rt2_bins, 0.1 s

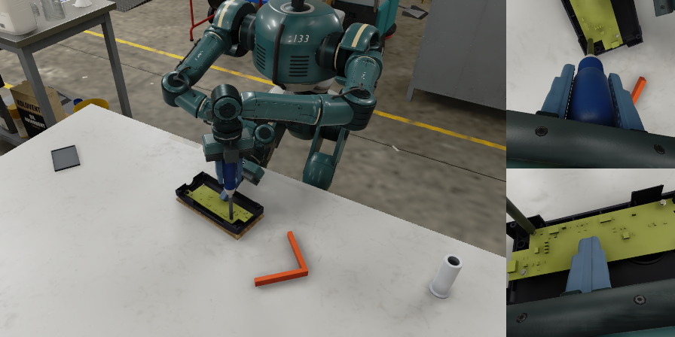R 493 29 44, 83 -14 -53, -16 -99 0, 0. L 550 89 187, 0 0 -100, -71 71 0, 34. Base. Camera 1180 531 854, -66 -39 -64, -51 86 0

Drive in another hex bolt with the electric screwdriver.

0 128 128 128 128 128 128 254 128 128 128 128 128 128 255 128 128 128
